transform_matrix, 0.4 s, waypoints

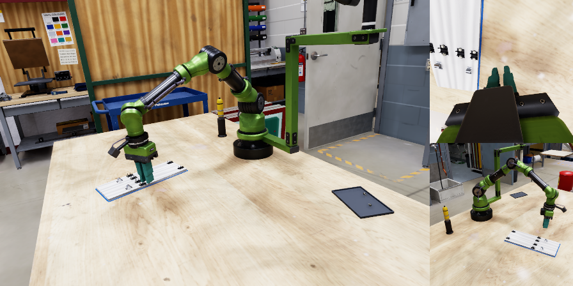R 481 120 64, -6 -4 -100, -59 81 0, 13. Camera 621 1013 473, -38 -86 -33, -90 43 -8
matrix: -0.807 -0.587 -0.062 0.481 -0.585 0.810 -0.041 0.120 0.075 0.003 -0.997 0.064; gripper: 0.013

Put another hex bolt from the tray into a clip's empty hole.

matrix: -0.411 -0.911 -0.035 0.433 -0.908 0.412 -0.071 0.211 0.079 0.002 -0.997 0.062
